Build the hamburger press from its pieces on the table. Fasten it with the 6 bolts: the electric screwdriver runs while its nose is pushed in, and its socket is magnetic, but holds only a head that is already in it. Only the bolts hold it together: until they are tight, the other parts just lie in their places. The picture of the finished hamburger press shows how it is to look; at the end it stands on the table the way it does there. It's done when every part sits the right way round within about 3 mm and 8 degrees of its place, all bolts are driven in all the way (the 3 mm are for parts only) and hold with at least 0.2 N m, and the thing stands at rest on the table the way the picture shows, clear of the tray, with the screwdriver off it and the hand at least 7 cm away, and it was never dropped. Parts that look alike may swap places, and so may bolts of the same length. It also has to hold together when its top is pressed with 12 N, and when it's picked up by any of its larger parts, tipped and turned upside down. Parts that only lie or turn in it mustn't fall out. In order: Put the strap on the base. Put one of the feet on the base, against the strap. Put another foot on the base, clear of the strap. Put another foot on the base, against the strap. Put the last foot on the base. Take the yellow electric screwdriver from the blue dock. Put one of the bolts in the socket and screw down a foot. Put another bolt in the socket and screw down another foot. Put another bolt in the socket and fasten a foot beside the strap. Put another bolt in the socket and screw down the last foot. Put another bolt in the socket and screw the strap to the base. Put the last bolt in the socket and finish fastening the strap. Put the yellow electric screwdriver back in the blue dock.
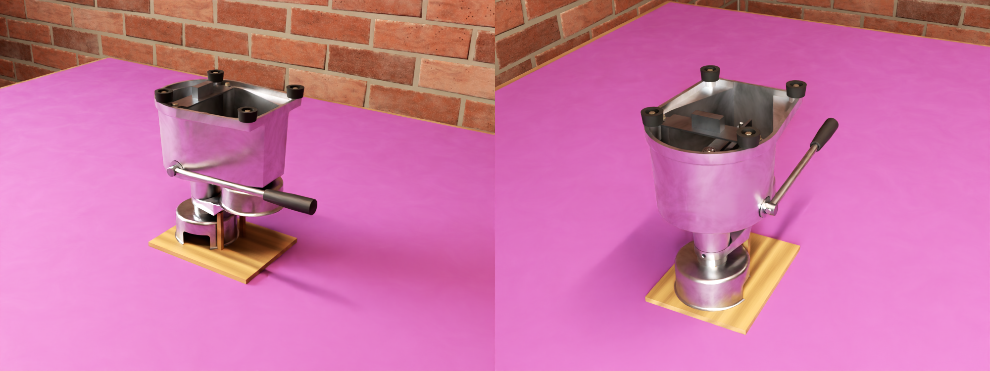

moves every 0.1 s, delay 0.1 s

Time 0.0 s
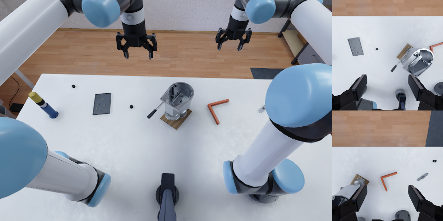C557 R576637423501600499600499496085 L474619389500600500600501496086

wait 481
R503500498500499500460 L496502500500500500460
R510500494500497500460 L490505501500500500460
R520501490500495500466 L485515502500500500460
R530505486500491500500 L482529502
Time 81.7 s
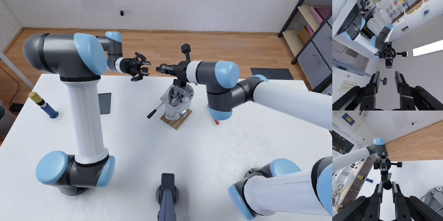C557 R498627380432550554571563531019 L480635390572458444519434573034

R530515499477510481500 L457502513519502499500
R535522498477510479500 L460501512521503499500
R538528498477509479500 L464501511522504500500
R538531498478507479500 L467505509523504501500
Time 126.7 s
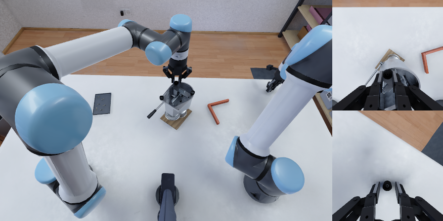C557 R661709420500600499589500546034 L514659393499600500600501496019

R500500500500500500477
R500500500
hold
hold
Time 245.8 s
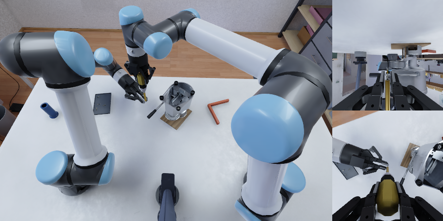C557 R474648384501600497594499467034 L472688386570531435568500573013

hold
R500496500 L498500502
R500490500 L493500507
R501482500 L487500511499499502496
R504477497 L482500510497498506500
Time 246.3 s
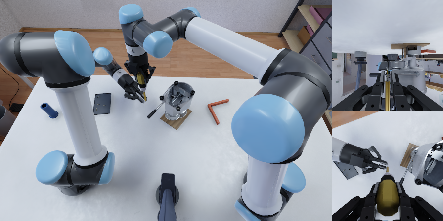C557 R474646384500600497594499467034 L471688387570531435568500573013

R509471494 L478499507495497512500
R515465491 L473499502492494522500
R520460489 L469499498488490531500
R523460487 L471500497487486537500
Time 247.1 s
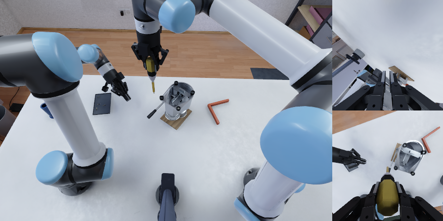C557 R489619376500600498594499467034 L448688389554562443519557580008

R514494491 L458507495495471536500
R507498496 L455509496496469535500
L454509497498467533500
R500499500501500500500 L455510497500465531500
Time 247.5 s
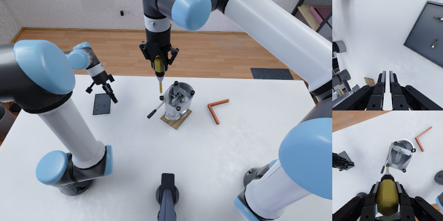C557 R496615371501600498594499467034 L430691388537582457453557568008

L458509496502465529500
L462509495504464528500
L468508496505465525500
L474506497505469520500
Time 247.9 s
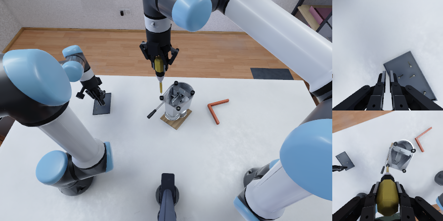C557 R496615371501600499594499467034 L410696386516596475405522523008

L479504498505476516500
L485503499504483512500
L492502499502490507500
hold
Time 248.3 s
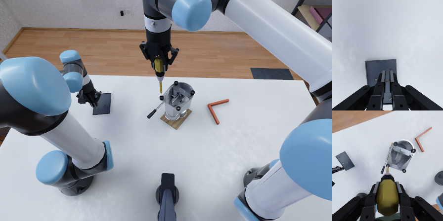C557 R495615371501600499594499467034 L402697385503599484400502493008

hold
hold
hold
hold
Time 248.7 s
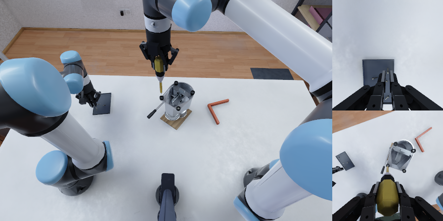C557 R495615371501600499594499467034 L402697385501599484401500490008

hold
hold
hold
hold
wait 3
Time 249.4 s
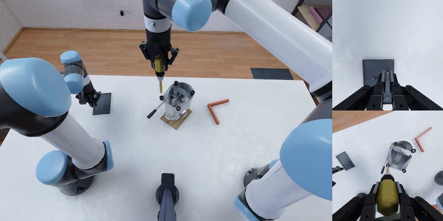C557 R495615371501600499594499467034 L402697385501599484400500490008

hold
hold
hold
hold
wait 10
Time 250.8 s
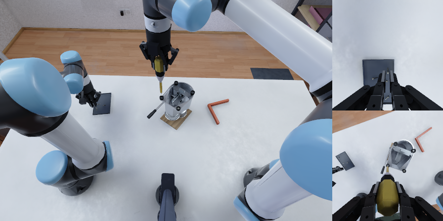C557 R495615371501600499594499467034 L402697385501599484400500490008

hold
hold
hold
hold
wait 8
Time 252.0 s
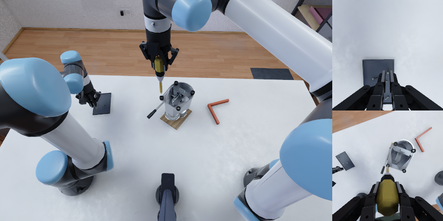C557 R495615371501600499594499467034 L402697385501599484400500490008

hold
hold
hold
hold
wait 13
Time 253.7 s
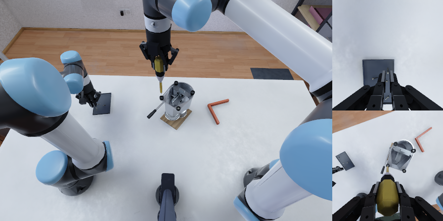C557 R495615371501600499594499467034 L402697385501599484400500490008

hold
hold
hold
hold
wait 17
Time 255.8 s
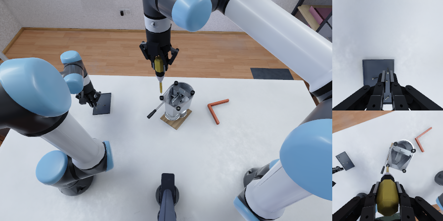C557 R495615371501600499594499467034 L402697385501599484400500490008

hold
hold
hold
hold
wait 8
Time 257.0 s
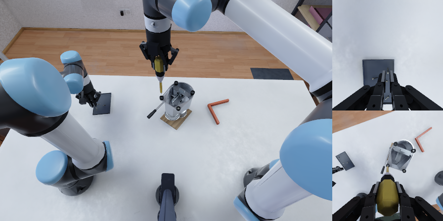C557 R495615371501600499594499467034 L402697385501599484400500490008

hold
hold
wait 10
R500501500 L500502500
R500506498 L500508500
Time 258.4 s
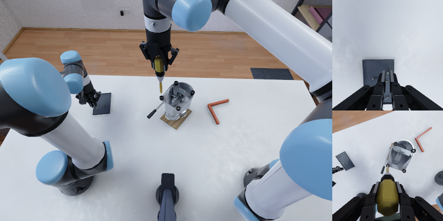C557 R495615371501600499594499467034 L402697385501599484400500490008

R500510497 L500515500
R500510498 L500520500
R500508499 L501520500
R500505500 L501515499
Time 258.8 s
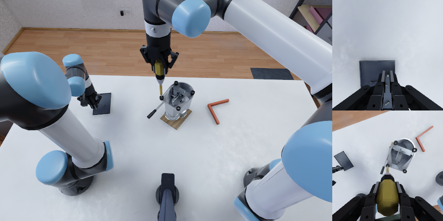C557 R495620371501600499594499467034 L402704385501599484400500490008

R500503500 L500508499
R500502501 L499504500
R500501501 L500503500
R500501500
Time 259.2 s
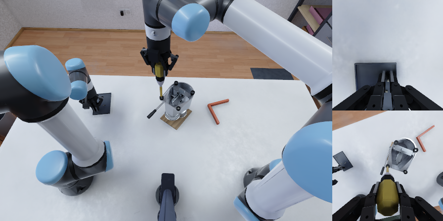C557 R495621371501600499594499467034 L402708385501599484400500490008

R500501500
R500502500
hold
hold
R500501500
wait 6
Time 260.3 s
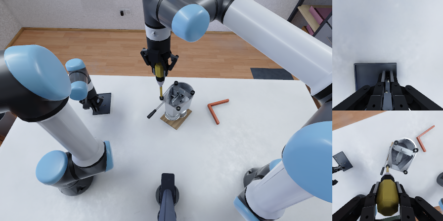C557 R496621371501600499594499467034 L402708385501599484400500490008

hold
hold
hold
L500500500500500500495
R500497500
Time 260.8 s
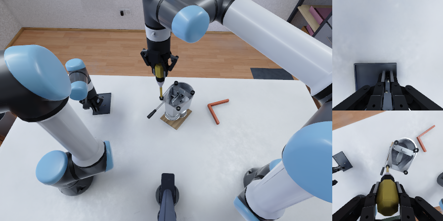C557 R496622371501600499594499467034 L402708385501599484400500490008

R500495500
hold
hold
R500501500
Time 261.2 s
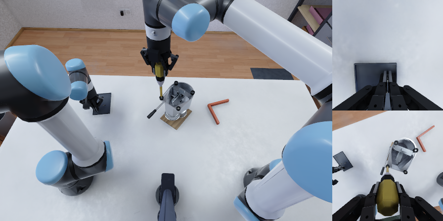C557 R496621371501600499594499467034 L402708385501599484400500490002

R500502500
R500501500
R500500500
hold
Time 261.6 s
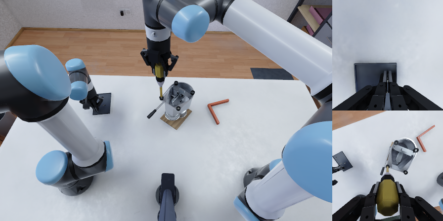C557 R496622371501600499594499467034 L402708385501599484400500490002

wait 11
R499501499
R499502498
R499503499
R500502500
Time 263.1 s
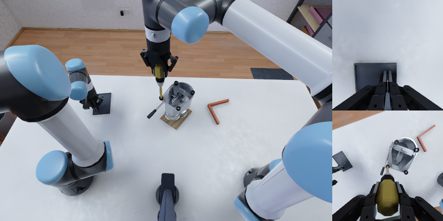C557 R495623370501600499594499467034 L402708385501599484400500490002

R500501500
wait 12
R501500501
hold
R501499501
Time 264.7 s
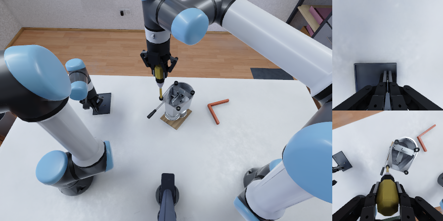C557 R495623371500600498594499467034 L402708385501599484400500490002

hold
hold
R501500501
hold
R500499501
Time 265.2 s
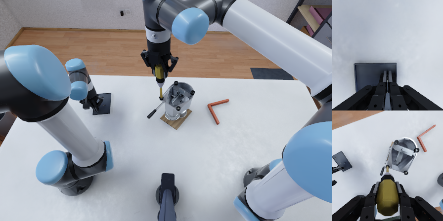C557 R496623371501600498594499467034 L402708385501599484400500490002

R499499500
hold
R499500500
R499499500
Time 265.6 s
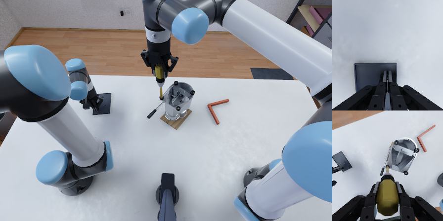C557 R496623371501600499594499467034 L402708385501599484400500490002

R499499499
R500500499
hold
hold
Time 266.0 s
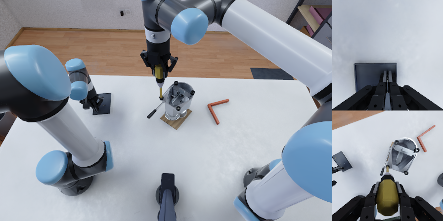C557 R495623371501600499594499467034 L402708385501599484400500490002

hold
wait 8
R500502500
R500503500
R500504500
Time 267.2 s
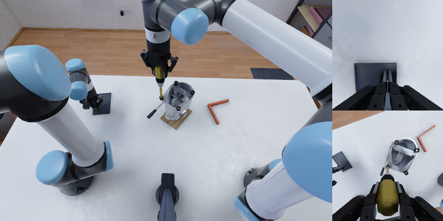C557 R495624371501600499594499467034 L402708385501599484400500490002

R500504500
hold
R500503500
R500504500
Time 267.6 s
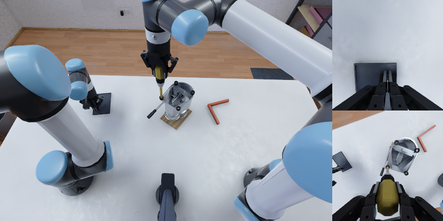C557 R496624371501600499594499467034 L402708385501599484400500490002

hold
R500504500
hold
R499504500
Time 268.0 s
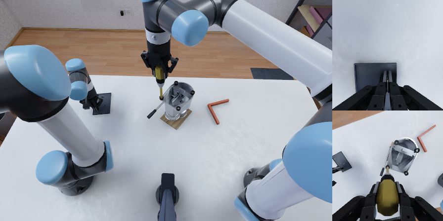C557 R496625371501600499594499467034 L402708385501599484400500490002

hold
R500505500
hold
hold
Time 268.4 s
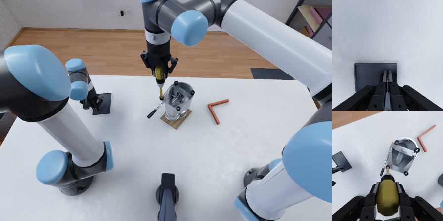C557 R495625371501600499594499467034 L402708385501599484400500490002

hold
hold
R500505500
hold
